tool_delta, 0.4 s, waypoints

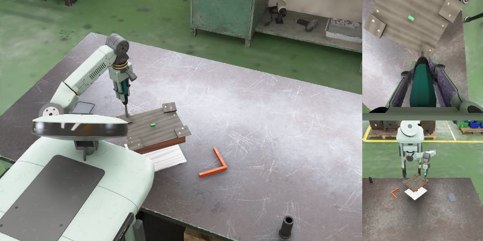R -256 1121 1347, -1 100 0, -67 0 -74, 27. Base. Camera 1448, -1 69 73, 100 1 0

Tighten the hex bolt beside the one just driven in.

R500500499501500602474
